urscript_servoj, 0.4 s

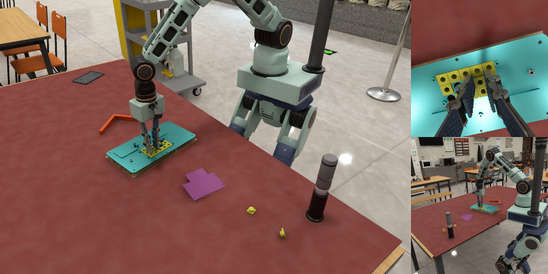R joints 3 46 -16 95 18 41 64, 540 -139 46, 0 0 -100, 100 -4 0, 18. Torso joints 328. Base. Camera 1086 568 671, -63 -54 -56, -65 76 -1
servoj([0.0606, 0.8074, -0.2862, 1.6635, 0.3174, 0.7160, 1.1093])
rq_move(221)
set_torso([0.328])
set_base([0.000, 0.000, 0.0000])

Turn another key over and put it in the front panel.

servoj([0.0590, 0.8050, -0.2862, 1.6677, 0.3175, 0.7140, 1.1099])
rq_move(193)
